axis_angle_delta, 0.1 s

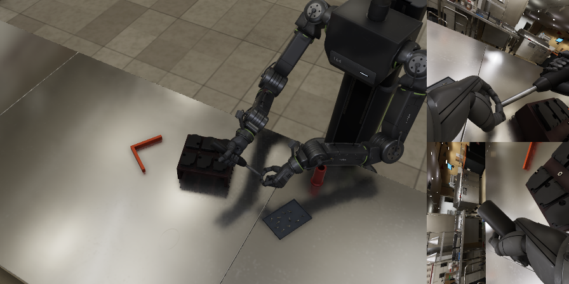R 738 -54 220, 78 60 17, 54 -52 -66, 0, tips 30 54 86, 17 30 60, 4 28 60, -7 25 57, -17 24 55. L 631 10 107, 31 -83 -47, -87 -45 22, 0, tips 15 -33 90, 16 -44 92, 5 -36 57, -8 -35 50, -18 -34 45. Base. Camera 1361 515 1326, -45 -46 -76, -71 71 0

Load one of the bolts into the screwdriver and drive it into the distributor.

right position: 0.0 0.0 0.0; rotation: 0.10 0.92 -0.38 0.3; thumb: -0.2 1.0 -0.7; index: 0.1 0.7 -1.5; middle: 0.0 0.9 -1.3; ring: -0.1 1.1 -1.6; little: -0.1 1.1 -1.8
left position: 0.0 0.0 0.0; gripper: 0.1; thumb: 0.0 0.1 0.0; index: 0.0 -0.1 0.0; middle: 0.0 0.0 0.0; ring: -0.1 0.0 0.0; little: 0.0 0.0 -0.1
base: 0.0 0.0 0.0
